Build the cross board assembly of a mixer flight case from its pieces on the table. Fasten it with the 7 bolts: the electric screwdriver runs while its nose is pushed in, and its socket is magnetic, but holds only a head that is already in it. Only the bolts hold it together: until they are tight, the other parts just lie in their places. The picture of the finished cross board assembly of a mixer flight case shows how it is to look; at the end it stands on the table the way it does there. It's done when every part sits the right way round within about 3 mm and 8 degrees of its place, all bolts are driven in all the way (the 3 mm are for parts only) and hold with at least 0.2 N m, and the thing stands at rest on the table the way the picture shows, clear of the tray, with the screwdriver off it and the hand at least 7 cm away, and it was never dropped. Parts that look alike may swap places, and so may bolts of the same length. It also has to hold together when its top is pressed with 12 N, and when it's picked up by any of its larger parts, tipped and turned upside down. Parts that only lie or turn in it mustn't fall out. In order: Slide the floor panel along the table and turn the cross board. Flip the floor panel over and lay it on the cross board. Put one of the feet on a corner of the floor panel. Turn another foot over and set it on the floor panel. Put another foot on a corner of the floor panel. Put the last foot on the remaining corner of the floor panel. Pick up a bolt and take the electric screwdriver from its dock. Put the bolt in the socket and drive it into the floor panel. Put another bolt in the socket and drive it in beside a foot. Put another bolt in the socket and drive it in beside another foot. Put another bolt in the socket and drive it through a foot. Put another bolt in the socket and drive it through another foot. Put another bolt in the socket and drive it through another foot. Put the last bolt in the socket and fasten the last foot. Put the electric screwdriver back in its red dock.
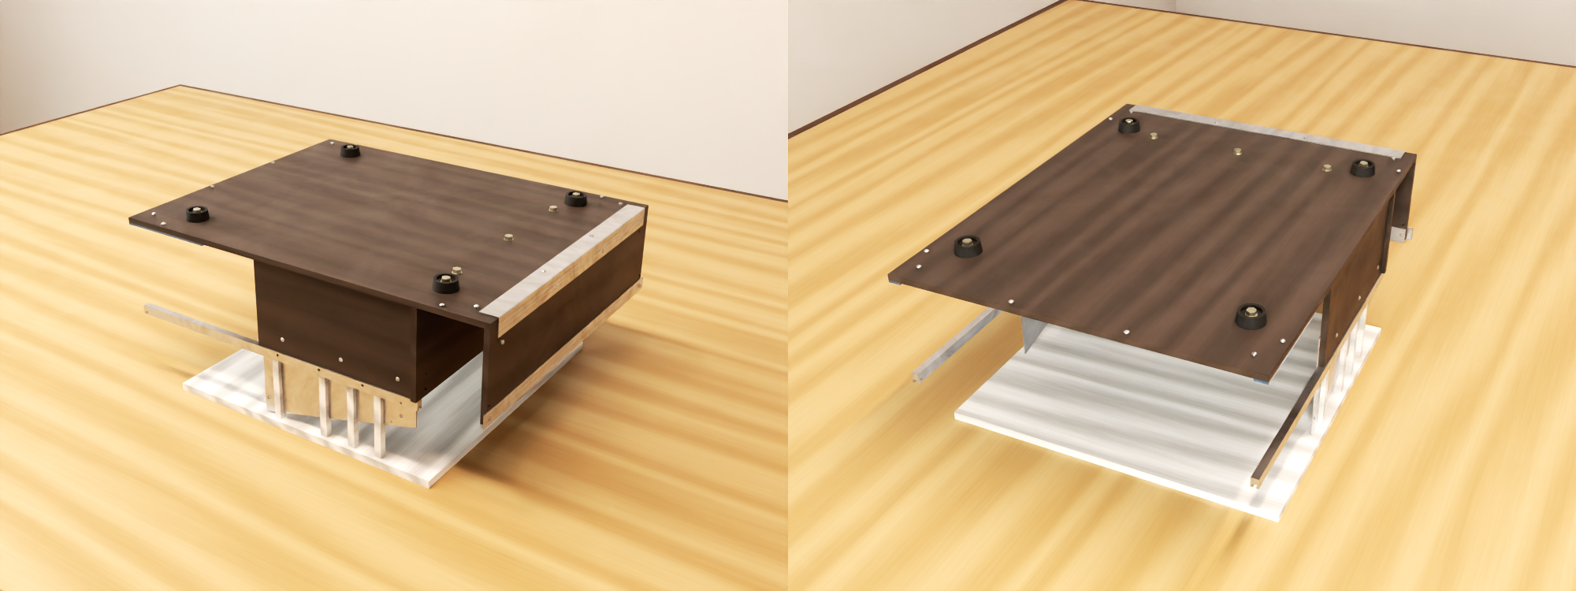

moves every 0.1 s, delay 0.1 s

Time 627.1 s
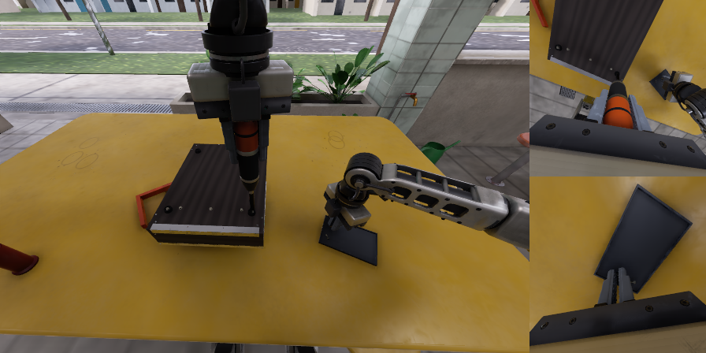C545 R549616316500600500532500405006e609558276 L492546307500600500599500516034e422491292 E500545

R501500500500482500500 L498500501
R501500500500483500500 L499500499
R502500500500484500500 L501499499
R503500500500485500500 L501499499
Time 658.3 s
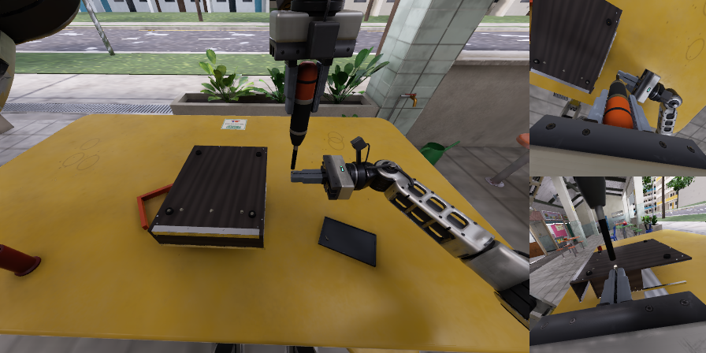C545 R515577328400506505505500600002e603578262 L515535328500600501599499516034e451493296 E500545

R500492500
R500495500
hold
hold
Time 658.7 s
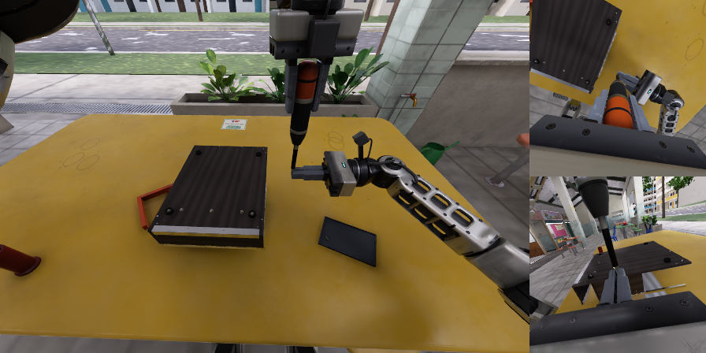C545 R515574328400507505505500600002e604577262 L515535328501600501599499516034e451492296 E500545

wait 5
R499499500
hold
R498499500
R498499500
R498499500
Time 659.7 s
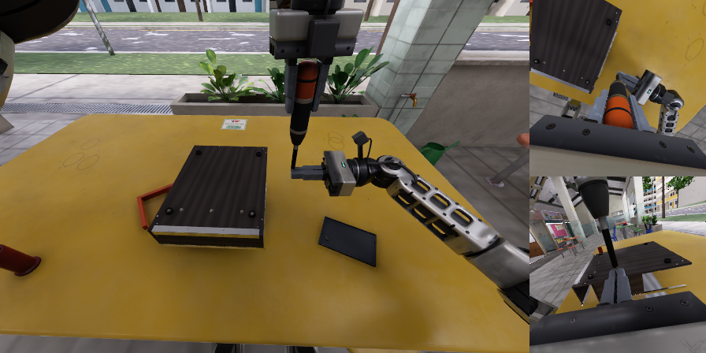C545 R515574328400507505505500600002e604577262 L515535328500600501599499516034e451492296 E500545

R498499500
R498499499
R499499499500500499500
R501499499500500496500
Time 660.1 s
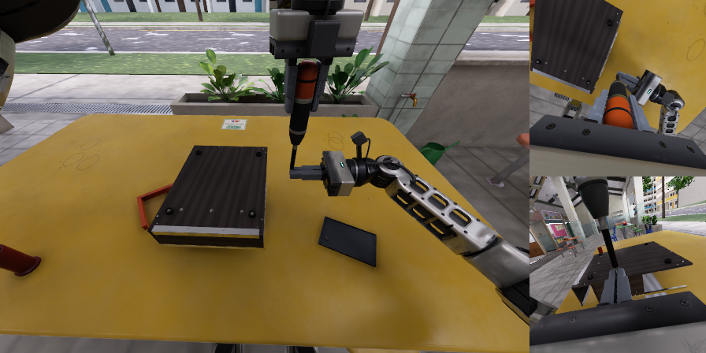C545 R514574328400506505505500600002e604578263 L515535328499600501599501516034e451492296 E500545

R502499500500500493500
R503499500500500492500 L501500500500500499500
R502499500500500494500 L501500500500497499500
R502499500500500497500 L501500500500485500500
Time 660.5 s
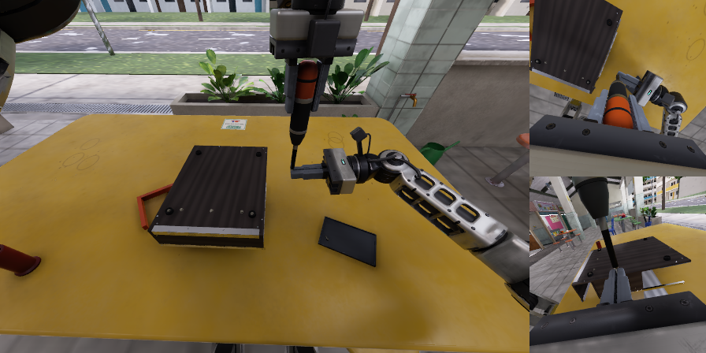C545 R515574328401516505505500600002e606574264 L515535328500600501599500516034e451492296 E500545

L500500500500473500500
L500500500500464500500
L500499500500460500500e501492494
L500499499500458500500
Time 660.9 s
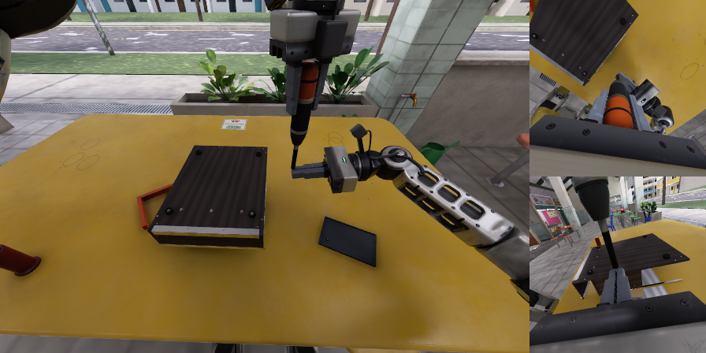C545 R515574328402519505505499600001e607573264 L516535328500600501587500550034e452491296 E500545

L501499499500458500500
L501499500500458500500
L500499500500464500500
R499499500500500499500 L500499500500485500500
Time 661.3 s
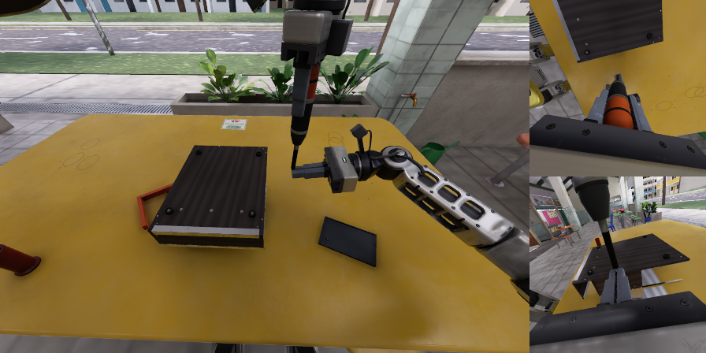C545 R515574328402518505505499600001e607573264 L516535328499600500541500591034e453488293 E500545

R499499500500500498500 L500499500500507500500
L501499500500521499500
L501499500500529499500e498502502
L500499500500535499500
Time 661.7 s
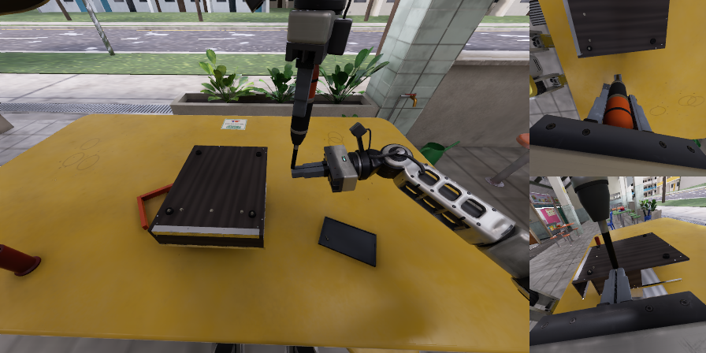C545 R515574328402520505505499600001e607572265 L516535328499600500541500591034e453489294 E500545

L500499500500538499500
L500499500500540499500
L500499500500537499500
L500499500500523499500
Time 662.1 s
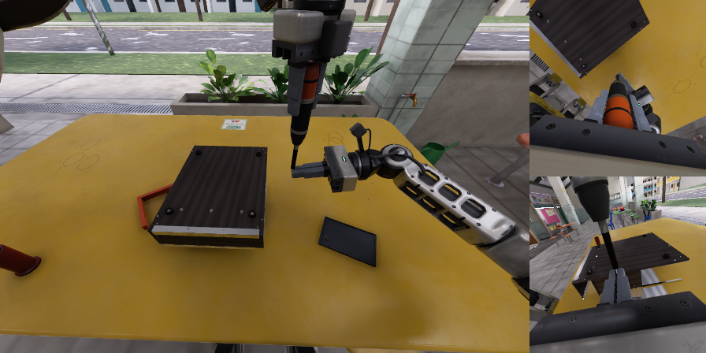C545 R515574328402520505505499600001e607572265 L516535328499600501583500556034e452491295 E500545

hold
hold
hold
hold
hold
